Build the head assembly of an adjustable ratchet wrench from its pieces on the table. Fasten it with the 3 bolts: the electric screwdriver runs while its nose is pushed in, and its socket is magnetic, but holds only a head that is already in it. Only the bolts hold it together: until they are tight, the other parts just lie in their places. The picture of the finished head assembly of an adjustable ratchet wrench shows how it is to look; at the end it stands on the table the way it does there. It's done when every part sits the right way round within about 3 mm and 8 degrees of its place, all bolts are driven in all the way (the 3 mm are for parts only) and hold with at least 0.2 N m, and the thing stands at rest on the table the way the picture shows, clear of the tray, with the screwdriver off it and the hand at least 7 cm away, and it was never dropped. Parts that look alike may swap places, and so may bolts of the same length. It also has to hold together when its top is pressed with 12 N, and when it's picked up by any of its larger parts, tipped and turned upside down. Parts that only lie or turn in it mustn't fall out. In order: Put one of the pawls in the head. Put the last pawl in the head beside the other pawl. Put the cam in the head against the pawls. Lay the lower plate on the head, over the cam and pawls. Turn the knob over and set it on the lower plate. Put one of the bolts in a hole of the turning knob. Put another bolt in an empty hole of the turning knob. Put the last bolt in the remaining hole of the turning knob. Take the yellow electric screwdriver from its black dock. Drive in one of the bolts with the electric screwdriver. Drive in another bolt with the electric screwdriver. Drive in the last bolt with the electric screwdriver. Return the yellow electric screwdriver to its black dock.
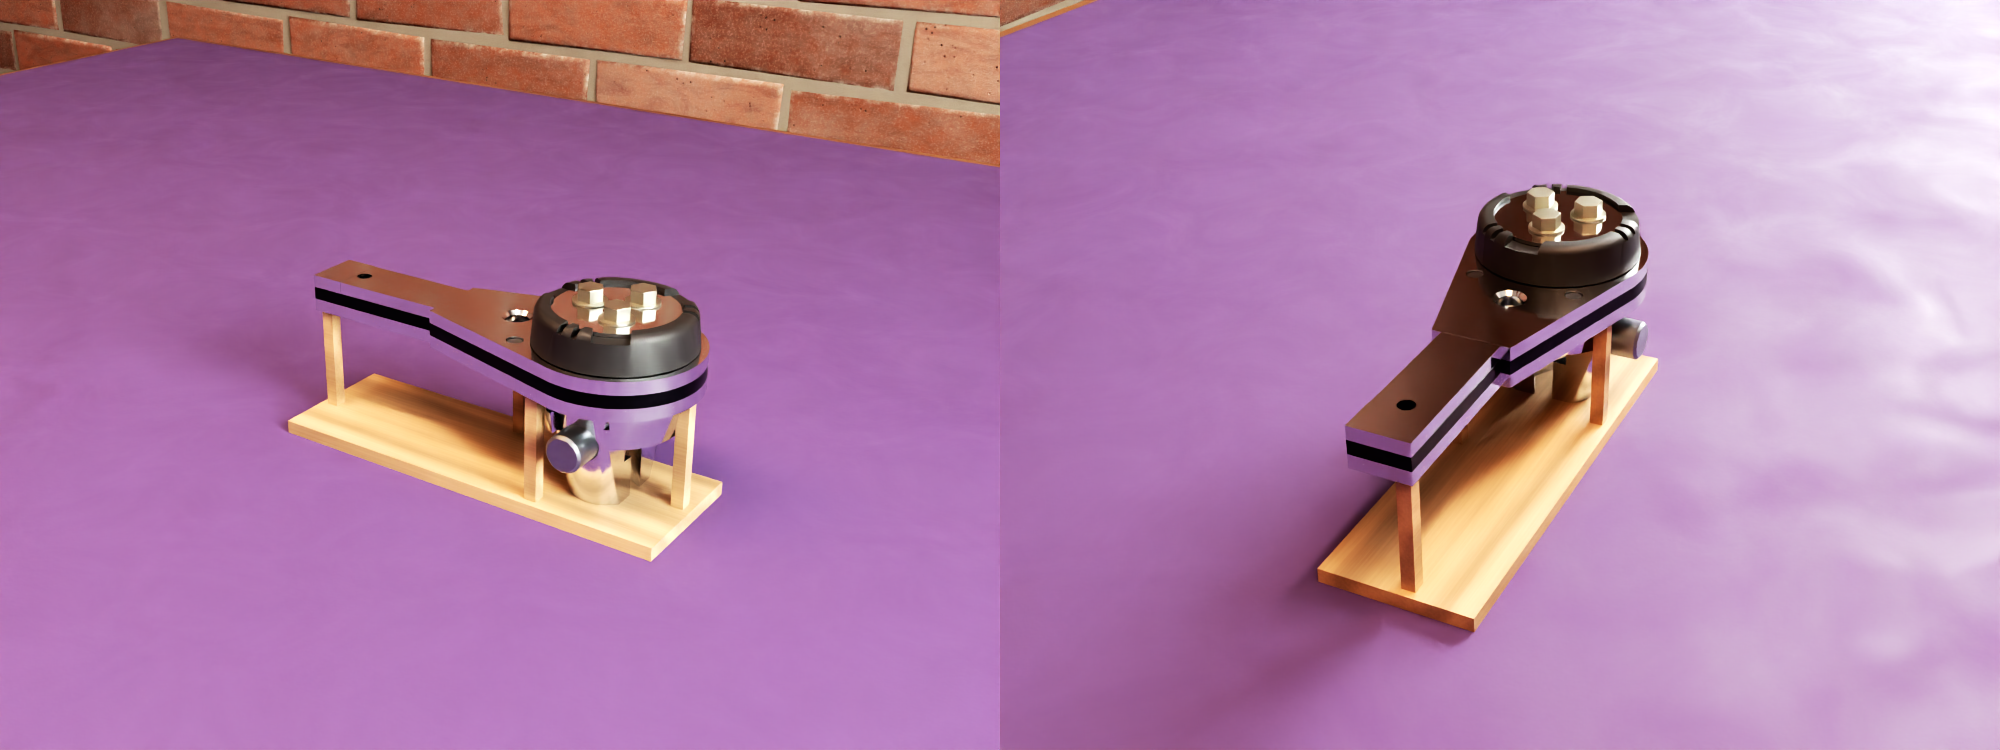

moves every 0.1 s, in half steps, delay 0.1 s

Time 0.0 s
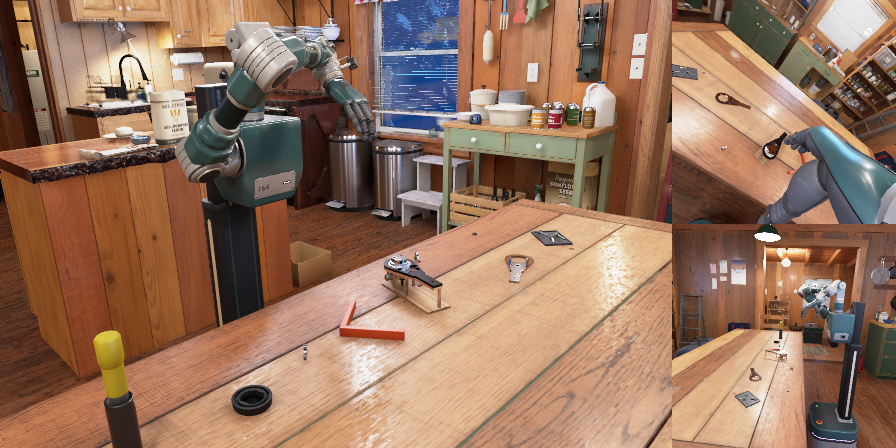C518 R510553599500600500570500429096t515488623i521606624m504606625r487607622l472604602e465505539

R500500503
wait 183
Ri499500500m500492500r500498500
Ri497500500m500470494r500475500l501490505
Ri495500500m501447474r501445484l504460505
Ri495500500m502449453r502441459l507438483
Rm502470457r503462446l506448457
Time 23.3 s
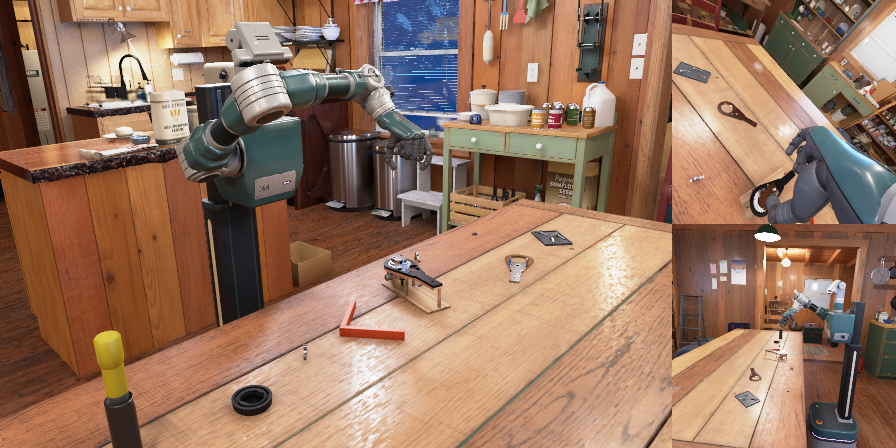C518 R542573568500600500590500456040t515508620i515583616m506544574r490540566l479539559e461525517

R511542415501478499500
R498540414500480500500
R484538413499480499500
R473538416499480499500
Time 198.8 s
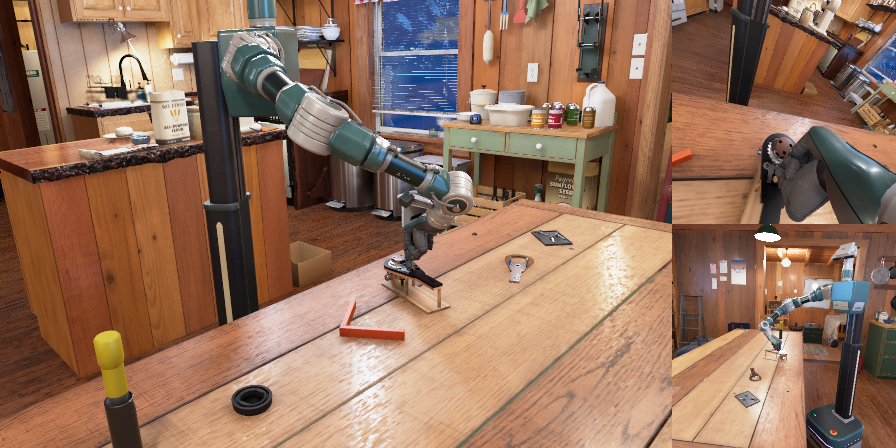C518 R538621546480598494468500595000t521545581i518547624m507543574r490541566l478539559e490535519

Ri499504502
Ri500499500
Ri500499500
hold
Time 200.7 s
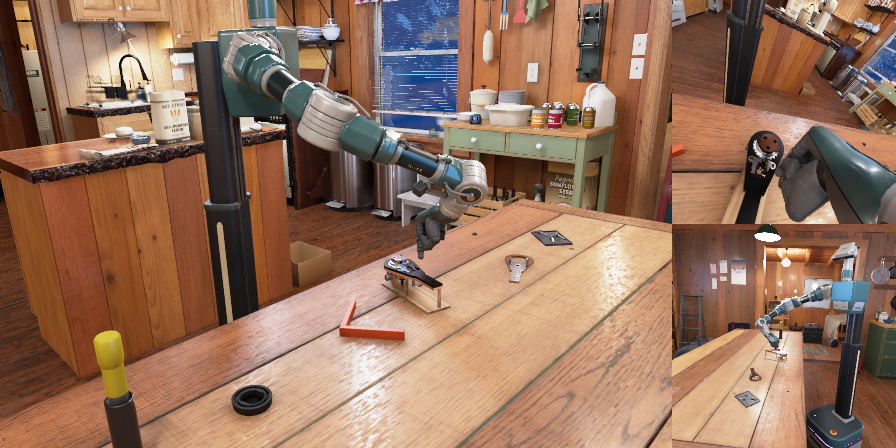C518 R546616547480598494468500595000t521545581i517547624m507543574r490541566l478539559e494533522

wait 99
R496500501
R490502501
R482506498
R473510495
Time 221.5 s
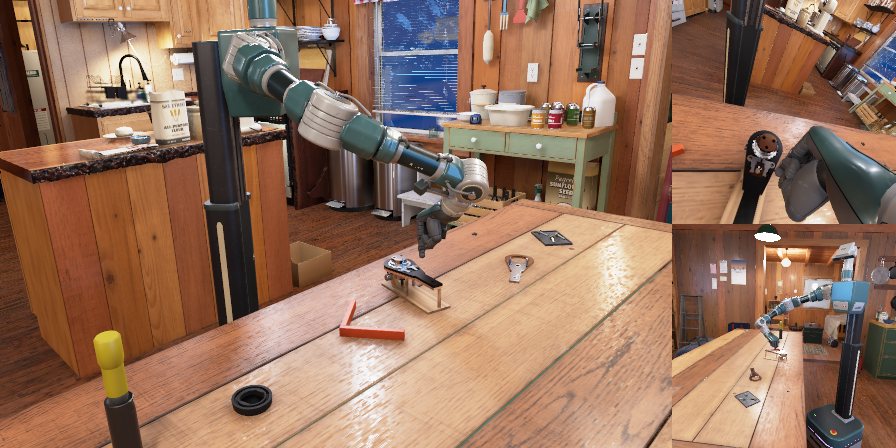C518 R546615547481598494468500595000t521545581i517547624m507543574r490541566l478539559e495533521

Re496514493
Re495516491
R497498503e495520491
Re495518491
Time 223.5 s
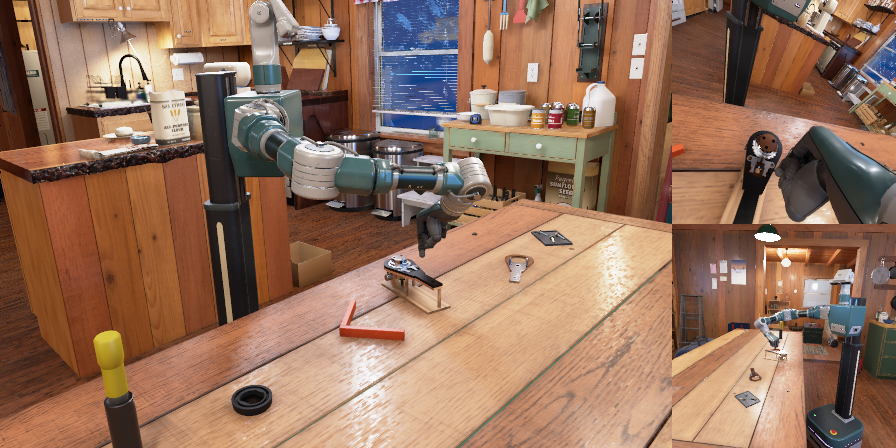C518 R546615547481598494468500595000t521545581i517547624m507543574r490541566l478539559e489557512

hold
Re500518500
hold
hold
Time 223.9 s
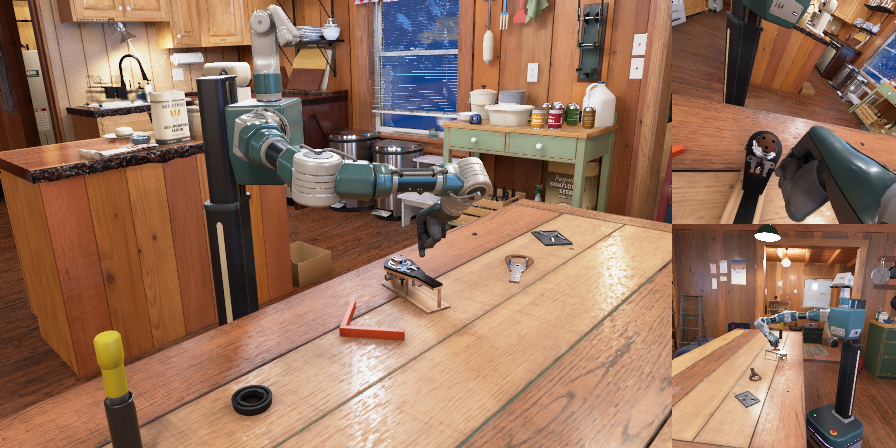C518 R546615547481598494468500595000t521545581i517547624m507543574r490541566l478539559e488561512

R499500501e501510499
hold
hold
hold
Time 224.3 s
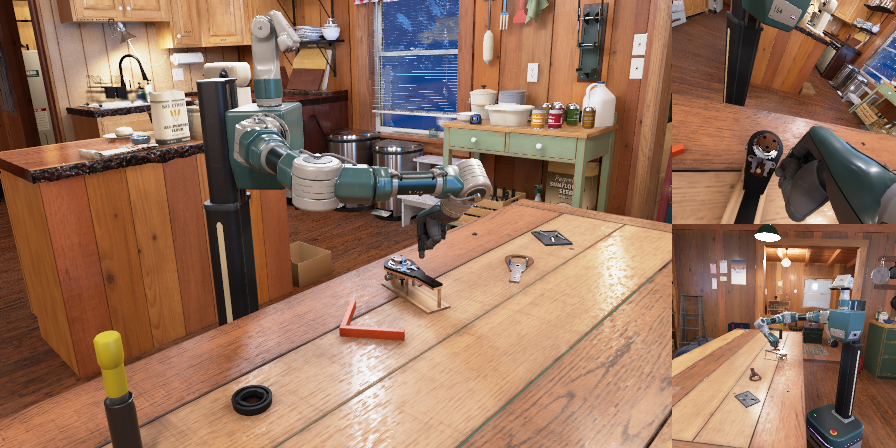C518 R546615547481598494468500595000t521545581i517547624m507543574r490541566l478539559e488562512

R498500504
hold
hold
hold
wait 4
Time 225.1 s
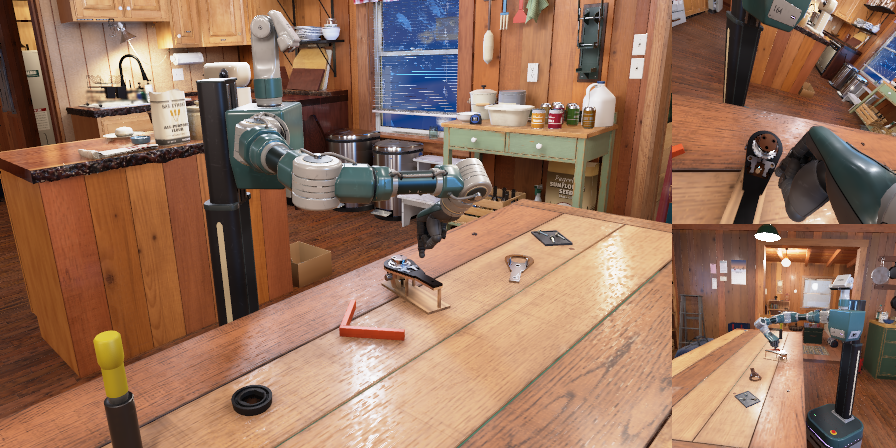C518 R546615547481598494468500595000t521545581i517547624m507543574r490541566l478539559e488562512

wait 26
Rt500500506i499508502
Rt499494524i498526504
Rt496473541i496545502l501500500
Rt495450536i499546499
Rt496450518i500537495
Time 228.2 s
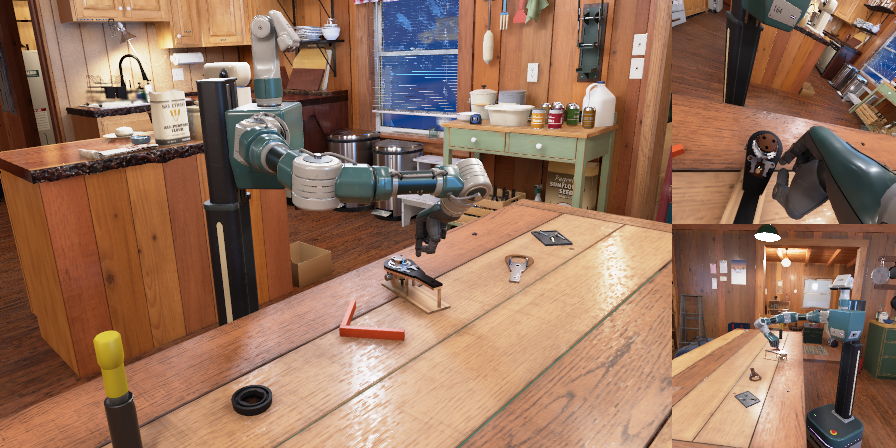C518 R546615547481598494468500595029t517521621i514585628m507543574r490541566l478539560e488562512

hold
Rt499487498
hold
hold
hold
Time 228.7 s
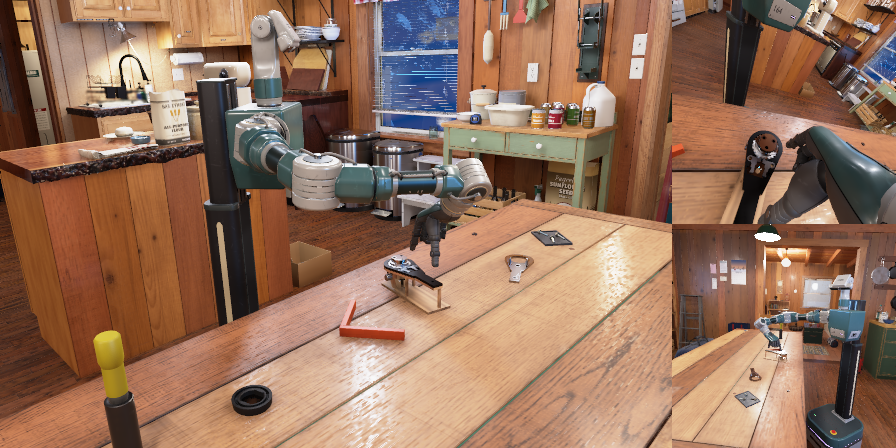C518 R546615547481598494468500595070t515488623i515602625m507543574r490541566l478539560e488562512

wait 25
R498498504t500509501i500495500
R503498511t500514501i500490500
R506496524499502499500t500514499i500490500
R512494541500502497500t500511494i500493498
R517492558502502496500i500492490
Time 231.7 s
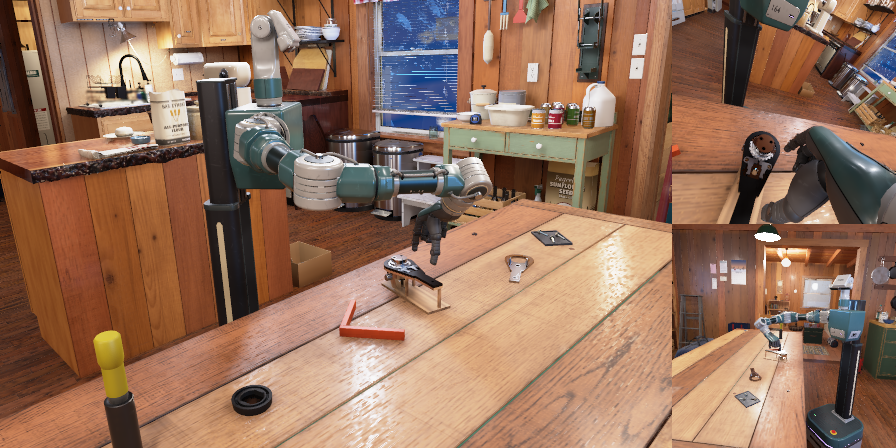C518 R547615550481598493469500595050t515503623i515591626m507543574r490541566l478539560e490562513

R521490577502504496500t500504494i500495492
R523488591500506494500t500502497i500498496
R521490598502504493500t500506497i500498502r500500499l501500499e536500524
R521490598503504494500t502501499i500499499r500499500l501500500
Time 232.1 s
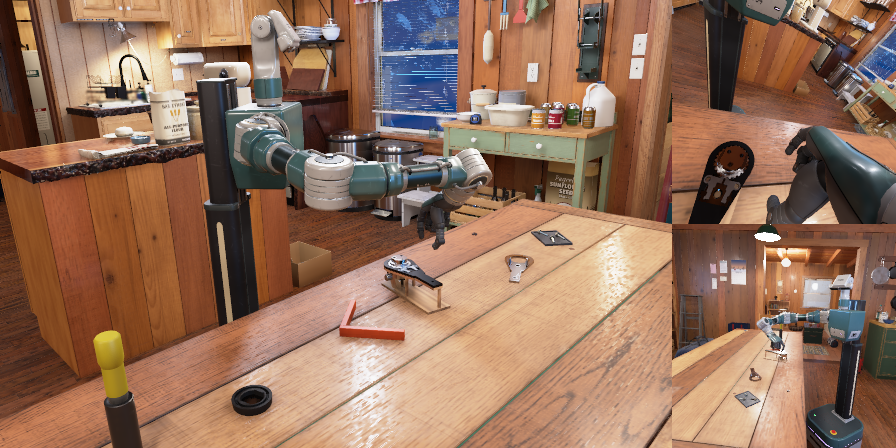C518 R552613567484599495472501596041t515509617i515585619m507543574r490541566l478539560e497563518

R526484597503504494500t499500499
R529484597502504493500t500498499i500501497r500500501
R530492596502506493500e544496541
R527500593502506493500t500499500
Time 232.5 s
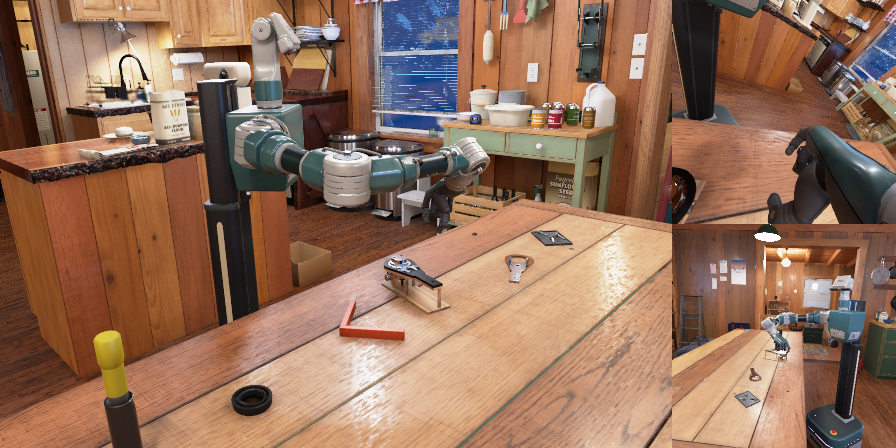C518 R559610588488599496475501597039t515510615i515584617m507543574r490540566l479539559e507563526

R520508591503504494500
R519518592503504494500
R520524594502504493500e538512552
R522526595502504493500
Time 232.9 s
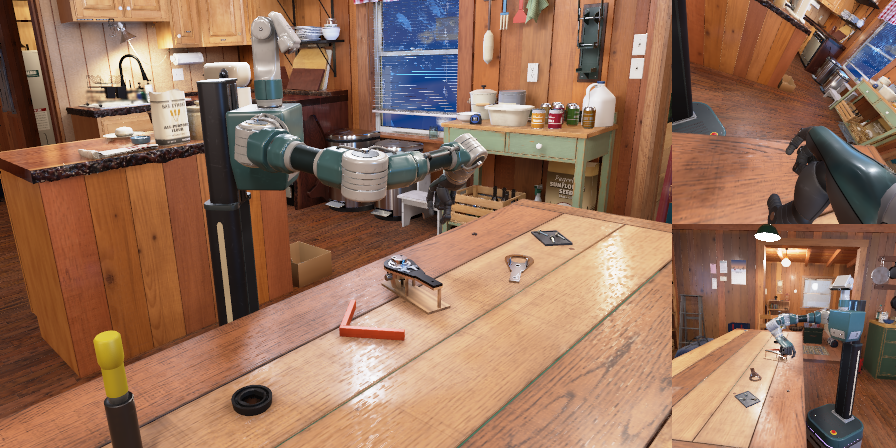C518 R564613607492600498478500598040t515509616i515584616m507543574r490540566l479539560e515565536

R520528594502504493500
R522530590502506493500e534514559
R523528588502504493500
R522526581502504493500
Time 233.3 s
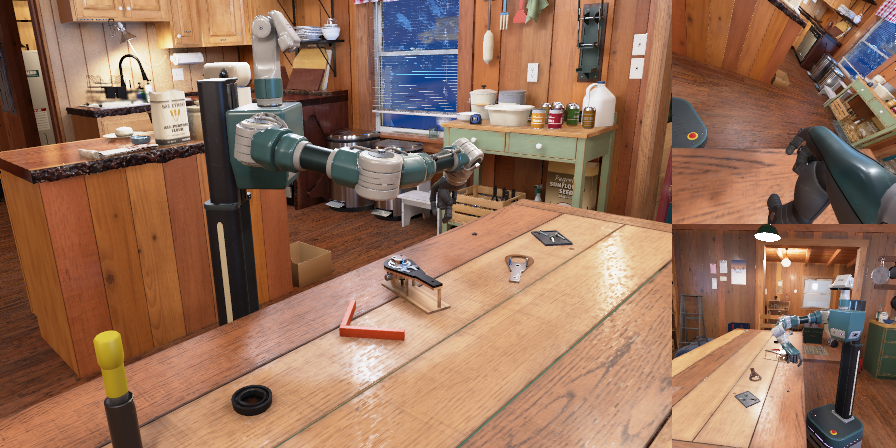C518 R570619627496600499481500598040t515509616i515584616m507543574r490540566l479539560e523567549

R518524571500504494500
R513518554
R508512537502502496500
R504506521
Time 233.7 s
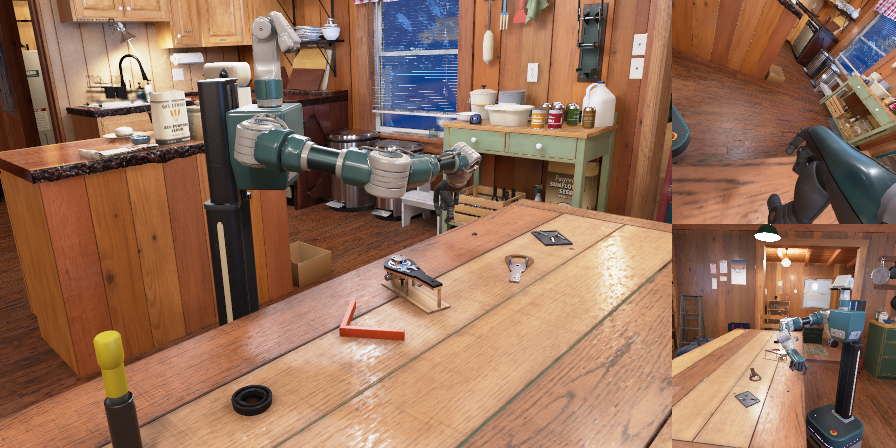C518 R574624641499600499483501599040t515509616i515584616m507543574r490540566l479539560e526570559

R501502510
hold
hold
hold
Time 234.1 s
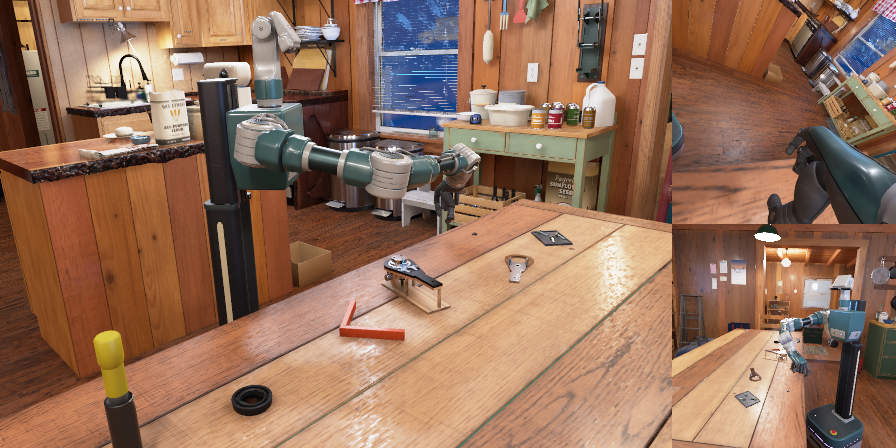C518 R574625642500600500484500599040t515509616i515584616m507543574r490540566l479539560e527571560

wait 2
B501506495
B504518486
B508532474
B511544465
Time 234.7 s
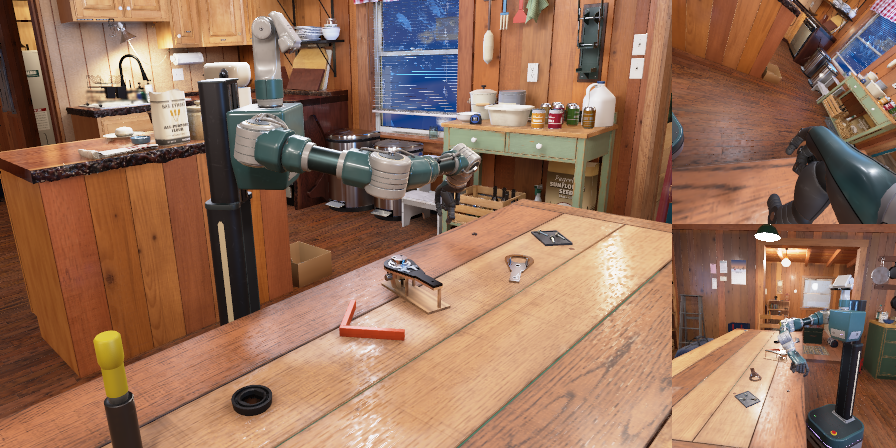C518 R576624643500600500486500599040t515509616i515584616m507543574r490540566l479539560e527571563

B513552458
B514558454
B515559452
B515558453
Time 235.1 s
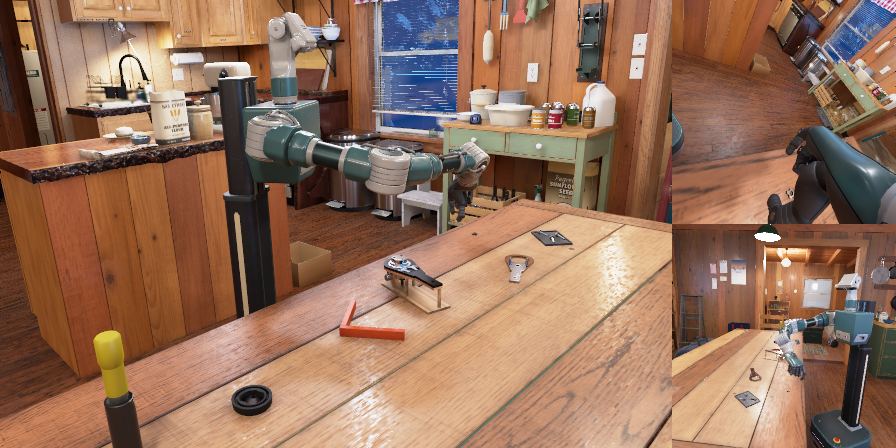C518 R587625647500600500499500600040t515509616i515584616m507543574r490540566l479539560e528571574

B514553457
B512545463
B509534471
B506522482
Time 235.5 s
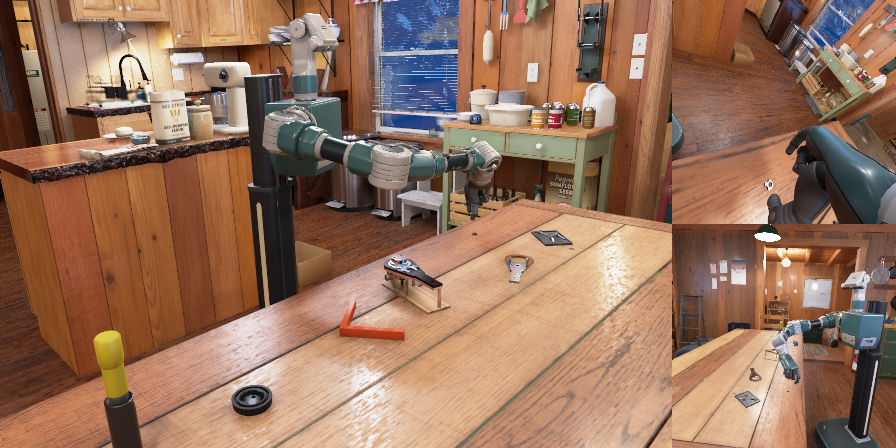C518 R599625649500600500511500599040t515509616i515584616m507543574r490540566l479539560e530571583

B502509493
hold
hold
hold
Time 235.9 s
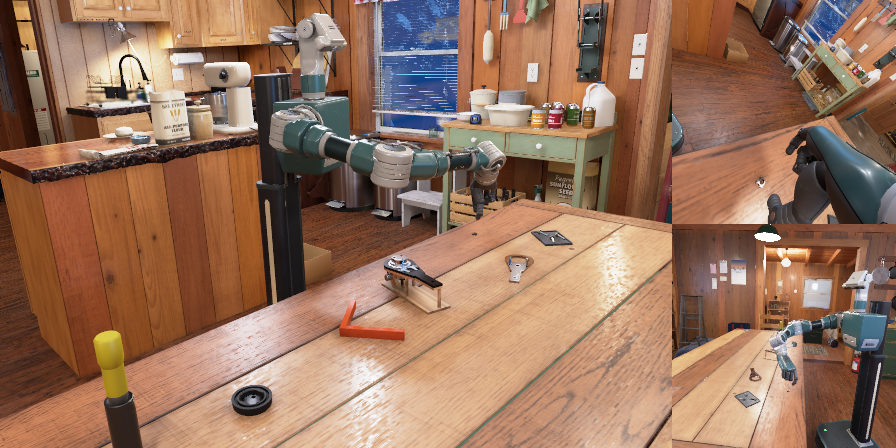C518 R600625649500600500513500599040t515509616i515584616m507543574r490540566l479539560e530570584

R500500503
hold
hold
hold
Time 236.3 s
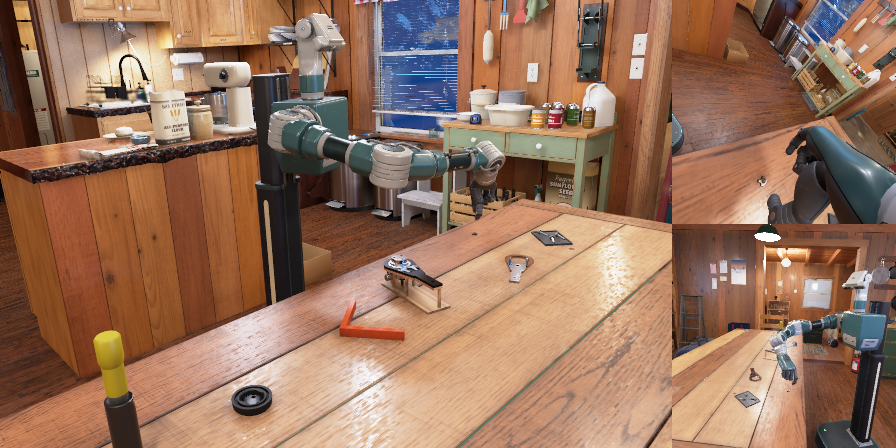C518 R600625649500600500513500599040t515509616i515584616m507543574r490540566l479539560e530570584

hold
hold
hold
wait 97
R499500501500502500500t500505493i500495493
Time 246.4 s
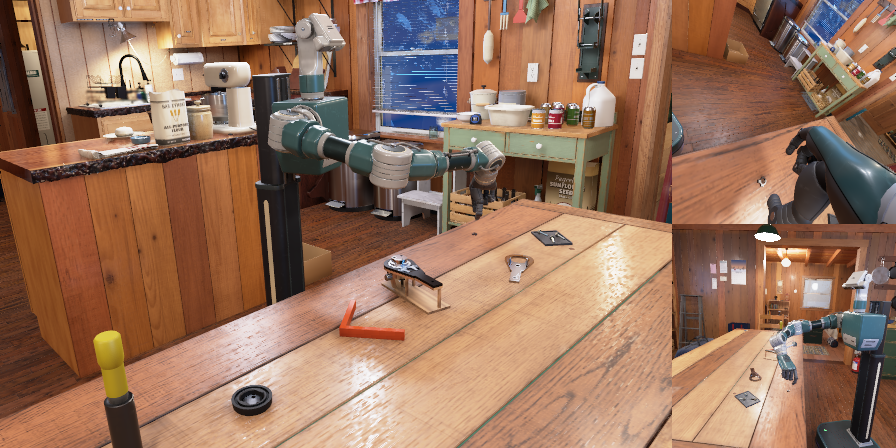C518 R600625649500600500513500599040t515509616i515584616m507543574r490540566l479539560e530570584

R499498496500506500500t501511491i501490491
R499498487499514501500t501511492i501489493
R501498477500526503500t501510496i501490497
R501500466501536504500t500500499i500499499
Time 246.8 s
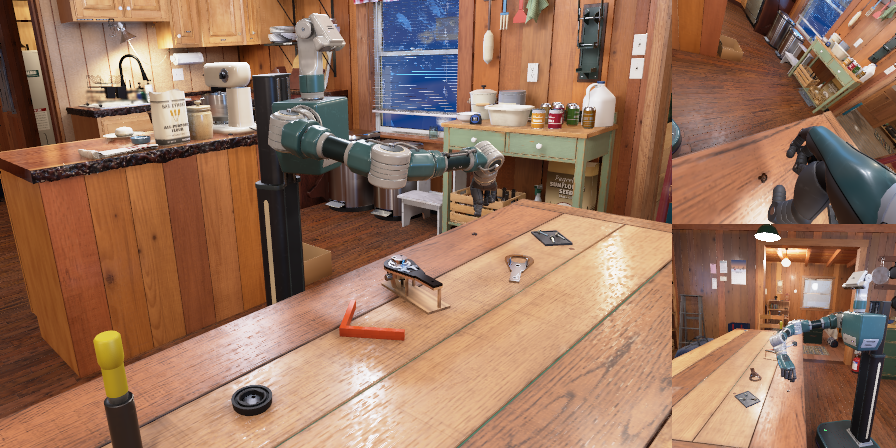C518 R600624646499600500524500597022t516521607i517572608m507543574r490540566l479539560e528570581

R500502453501546504500t500502499i500498499m500500499r500500499l500500499
R500502448501554504500t501504499i501496498m500500497r500500497l500500497e463486455
R501504446503558503500t501507498i501492498l501500497
R501502446504558504500t501507498i501493498m500500497r500500497
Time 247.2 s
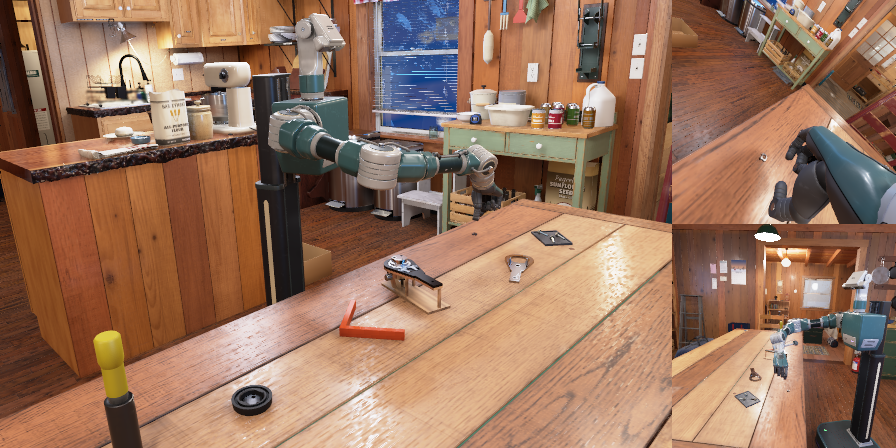C518 R601625635496600503559500581015t517525605i518567606m507543571r490540564l479539557e520568572

R500500445504558504500t501506499i501495499m500500497r500500497l501501497
R497498445504558504500t500498501i499504502m500500504r500500502l500500503e466476467
R496498446504558504500t500496502r500501503l500500503
R496498446506560503500l500500503
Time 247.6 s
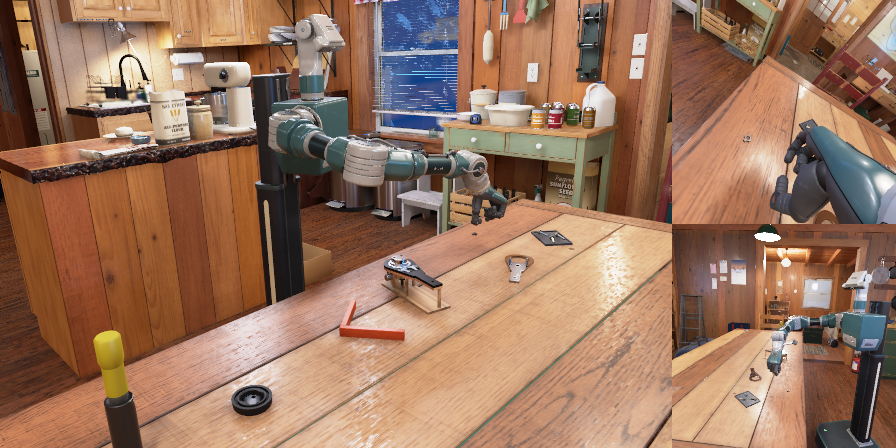C518 R600625622495600508587500549013t517527605i517567607m507543573r490540564l479539558e512563564

R499498446504560502500r500500502l500500501
R501500446504558502500l500500501
R501500446506558500500
R501500446506560500500
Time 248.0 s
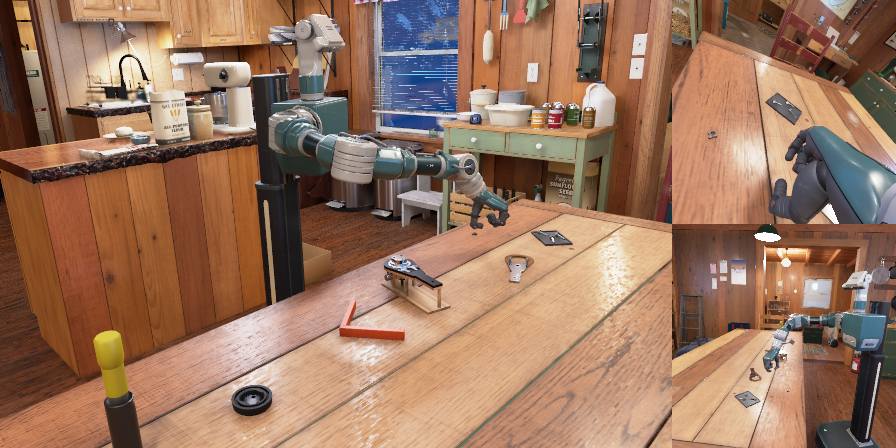C518 R600625610499599514600500507016t517526606i517569607m507543575r490540566l479539560e506562560

R500498448506560500500e483502491
R497498448506558500500
R496500449504556499500
R496502452504552499500
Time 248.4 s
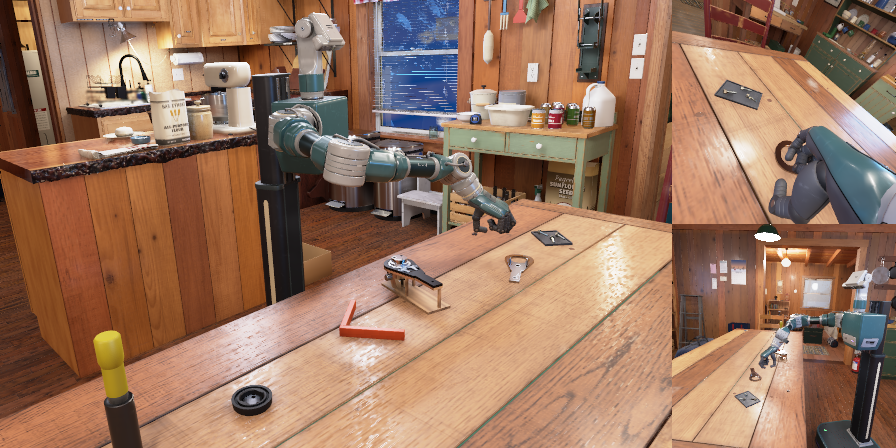C518 R600625599506598517594500465016t517526606i517569607m507543575r490540566l479539560e502563558

R498498460504546499500
R499498473501534499500
R502498484501522499500e504498502
R502498493500512500500
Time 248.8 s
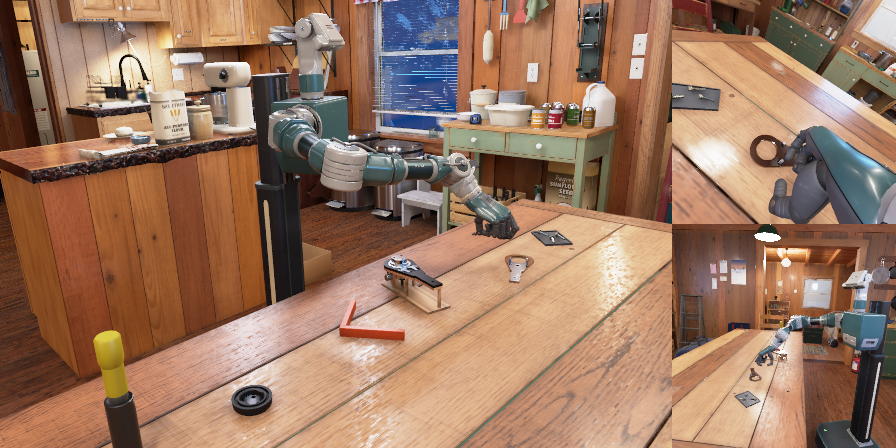C518 R600625592512598517581500441016t517526606i517569607m507543575r490540566l479539560e502564558

R500498497500506500500
hold
hold
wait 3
B499504498
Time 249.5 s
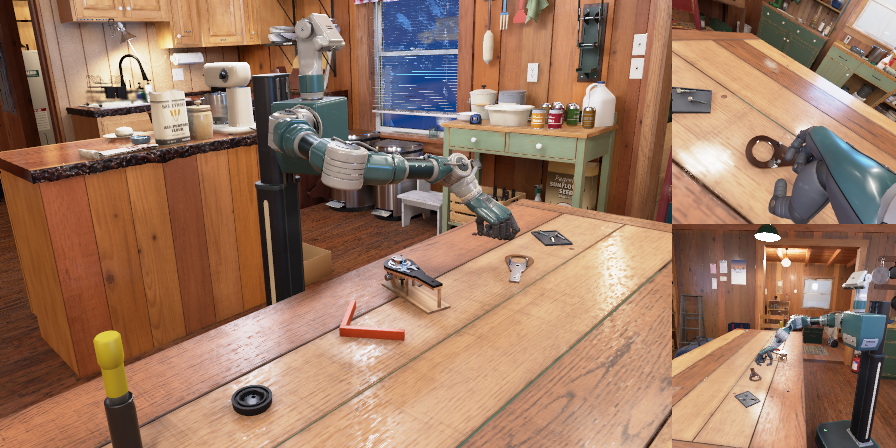C518 R601625591513598517579500439016t517526606i517569607m507543575r490540566l479539560e502564558

B497510493
B495518487
B494526482
B493533478
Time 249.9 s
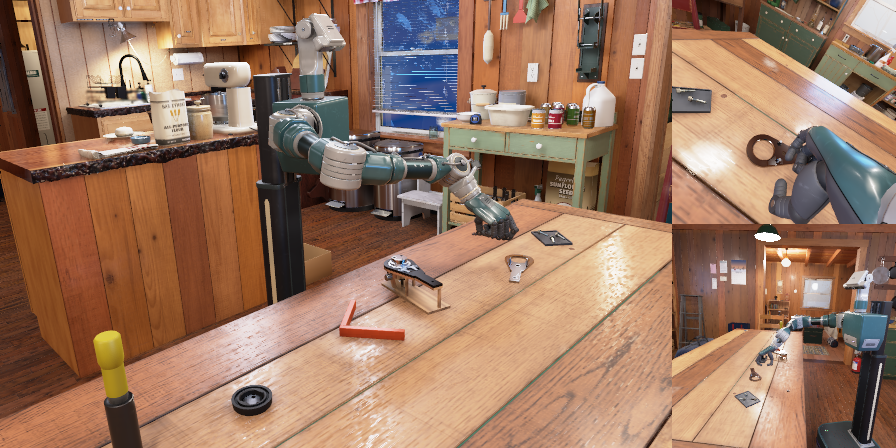C518 R599625593513598517578500437016t517526606i517569607m507543575r490540566l479539560e500564564

B491540474
B489546470
B488551465
B488556462
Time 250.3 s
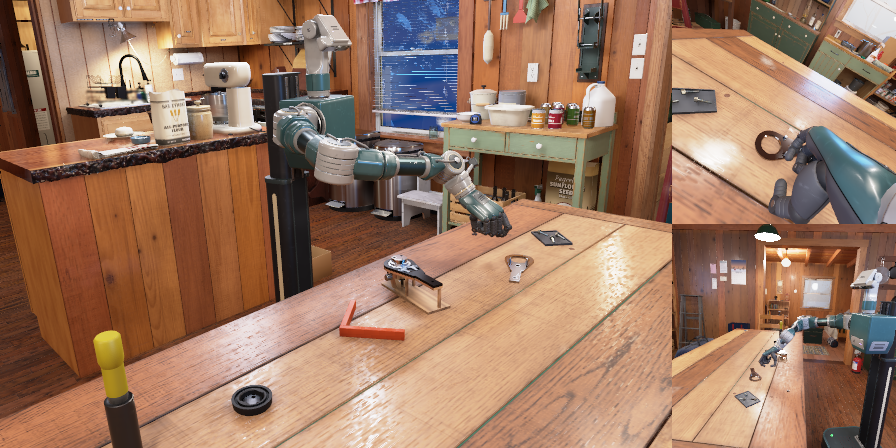C518 R597625600514598516572500431016t517526606i517569607m507543575r490540566l479539560e495564580

B487560459
B486564457
B486567455
B486569453
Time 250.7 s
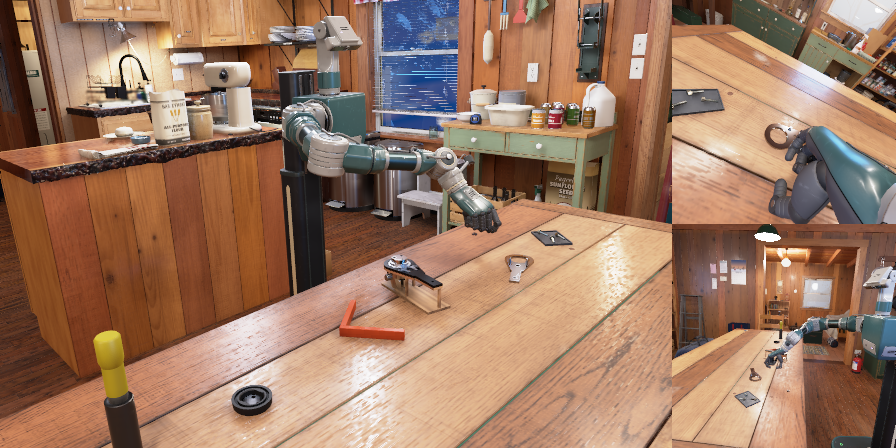C518 R594625610516598514563500422016t517526606i517569607m507543575r490540566l479539560e491564604

B486570452
B485571452
B485571453
B485569454
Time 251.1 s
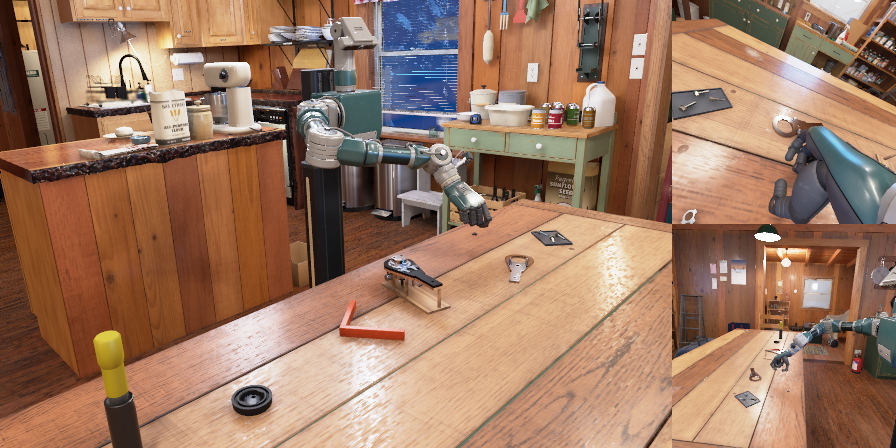C518 R593625623518598511551500414016t517526606i517569607m507543575r490540566l479539560e489564632

B486567455
B486564457
B487560459
B488555462
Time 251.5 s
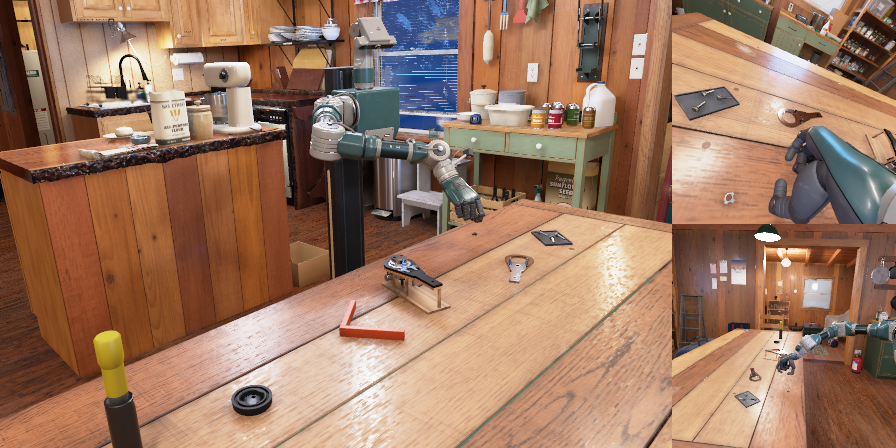C518 R593625634519598509540500408016t517526606i517569607m507543575r490540566l479539560e491564657

B489551465
B490545470
B491539474
B492532478
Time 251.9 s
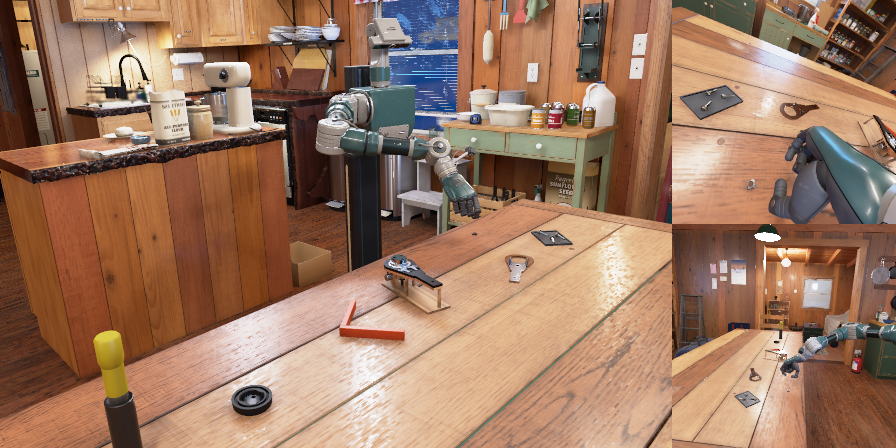C518 R594625643520598507530500405016t517526606i517569607m507543575r490540566l479539560e495564674

B494526482
B496518488
B497511493
hold
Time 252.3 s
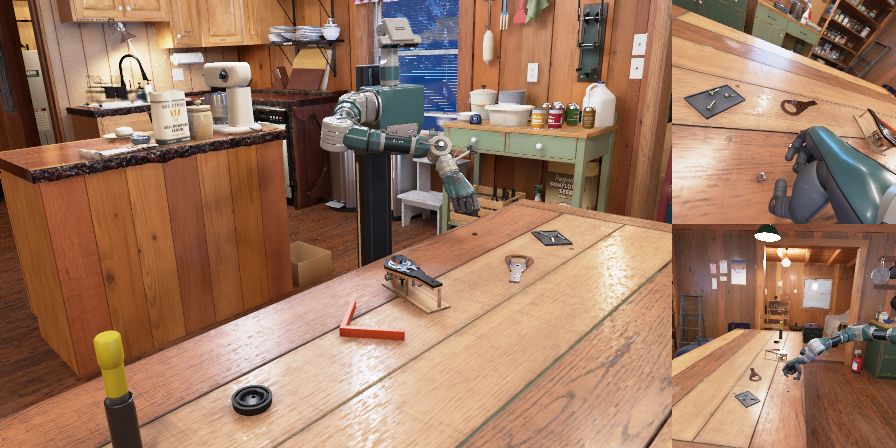C518 R595625647520598506526500403016t517526606i517569607m507543575r490540566l479539560e497564682

hold
hold
hold
hold
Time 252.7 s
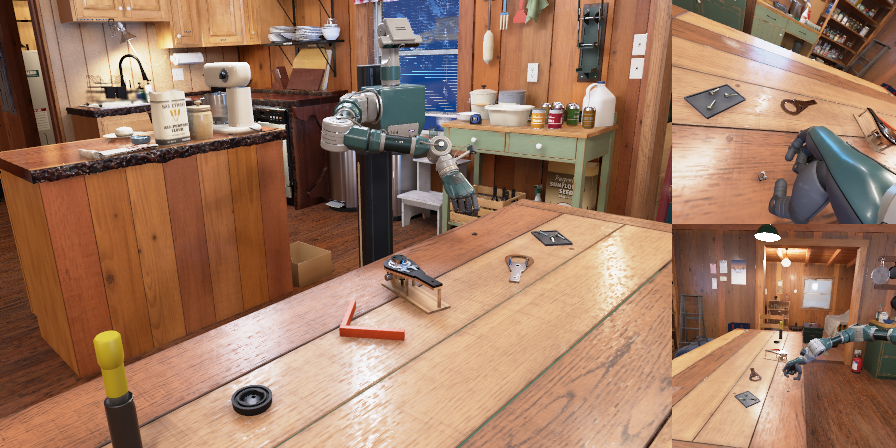C518 R595625647521598506525500403016t517526606i517569607m507543575r490540566l479539560e497564682

hold
hold
hold
hold
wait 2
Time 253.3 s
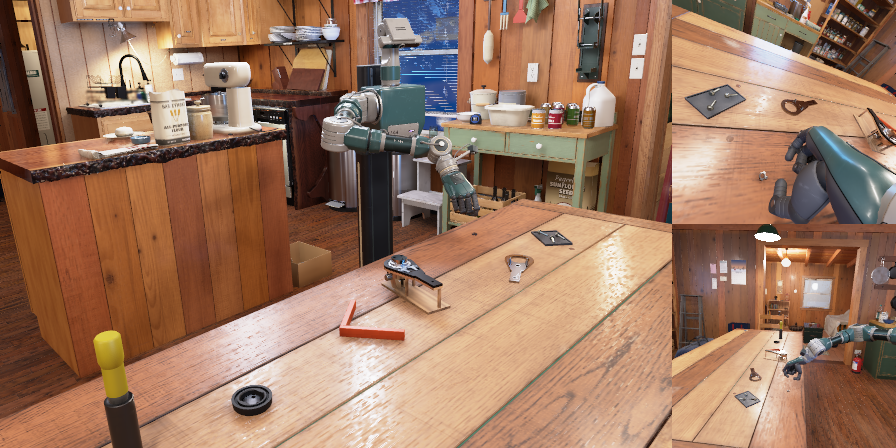C518 R595625647520598506525500403016t517526606i517569607m507543575r490540566l479539560e497564682

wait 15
Rt500501500i500499500
R507508502m500500499
R513522502500498500500t500504499i500496499m500500498r500500498l500500498
R520542503499496501500t500507498i501494498m500500497r500500497l501500497
R521558505499496501500t500508498i501493498m500500497r500500497
